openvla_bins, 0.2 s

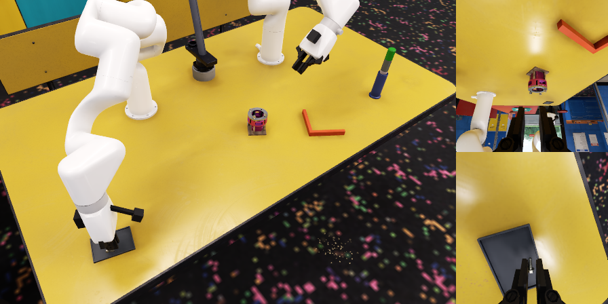R -313 236 955, 8 77 64, 12 62 -77, 10. L 264 -314 1296, -59 78 23, 57 60 -56, 19. Camera 1674, 1 -69 -73

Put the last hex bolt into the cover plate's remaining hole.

128 132 131 128 128 128 29 128 128 128 128 128 128 54
